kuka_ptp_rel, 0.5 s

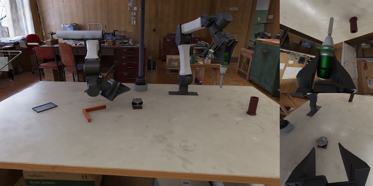R joints 15 39 74 85 36 59, 376 -54 140, -38 73 -56, 84 53 13, 72. L joints -28 -13 89 59 90 0, 348 453 278, 63 33 -70, -47 88 0, 36. Camera 1361 104 476, -94 -8 -35, -8 100 0

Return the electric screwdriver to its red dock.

R: GRIP(71.8)
L: PTP_REL {A1 -13.29, A2 12.18, A3 -8.67, A4 -3.22, A5 -0.01, A6 0.00}
L: GRIP(26.3)
